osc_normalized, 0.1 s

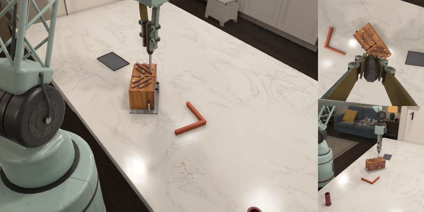R 611 -119 252, 1 1 -100, 54 84 1, 28. Base. Camera -384 -426 822, 73 20 -65, 26 -97 0

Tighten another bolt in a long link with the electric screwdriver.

[0.000, 0.000, 0.000, 0.000, 0.000, 0.000, 1.00, 0.000, 0.000, 0.000]
